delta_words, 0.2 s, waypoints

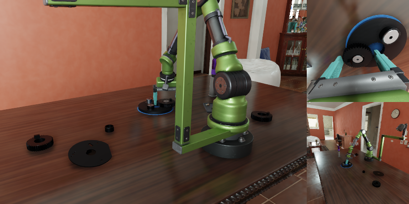R 60 383 1110, -1 96 27, -100 1 -5, 94. Camera 1175, 0 33 94, 100 0 0

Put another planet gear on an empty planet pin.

R right 2 up 15 tipaway 0
